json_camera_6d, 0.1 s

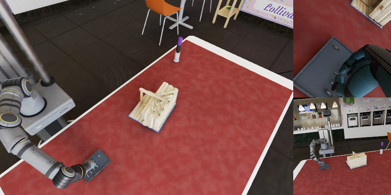R -291 360 867, -21 59 78, 70 -47 55, 0, tips 15 31 91, 15 48 91, 5 36 62. Base. Camera 946, 1 -61 -79
{"arm": {"position": [-0.291, 0.360, 0.867], "rotation": [-0.687, -0.655, 0.314, 0.695, -0.468, 0.545], "gripper": 0.000, "thumb": [0.015, 0.031, 0.091], "index": [0.015, 0.048, 0.091], "middle": [0.005, 0.036, 0.062]}, "base": [0.000, 0.000, 0.000]}

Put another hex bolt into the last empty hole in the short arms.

{"arm": {"position": [-0.298, 0.375, 0.877], "rotation": [-0.668, -0.710, 0.223, 0.683, -0.467, 0.561], "gripper": 0.000, "thumb": [0.015, 0.031, 0.091], "index": [0.015, 0.048, 0.091], "middle": [0.005, 0.036, 0.063]}, "base": [0.000, 0.000, 0.000]}
